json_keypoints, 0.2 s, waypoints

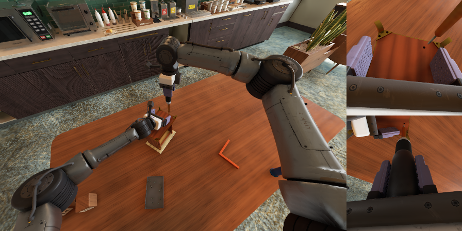R 596 -203 396, 1 1 -100, 73 -69 0, 34. L 615 -150 212, 50 -74 -45, -83 -56 0, 94. Base. Head -27 54. Camera 225 -33 762, 52 -27 -81, -45 -89 0
{"right": {"points": [595.0, -204.0, 516.2, 576.0, -184.0, 396.3, 615.6, -221.4, 396.2]}, "left": {"points": [554.8, -61.1, 266.5, 567.7, -181.7, 212.3, 662.1, -117.8, 212.3]}, "base": [0.0, 0.0, 0.000], "head": [-0.471, 0.942]}

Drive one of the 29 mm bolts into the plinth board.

{"right": {"points": [595.0, -204.1, 510.2, 588.6, -195.8, 390.3, 603.1, -209.6, 390.2]}, "left": {"points": [554.4, -61.2, 264.2, 567.0, -181.7, 209.7, 661.4, -117.8, 209.5]}, "base": [0.1, 0.0, 0.000], "head": [-0.473, 0.941]}
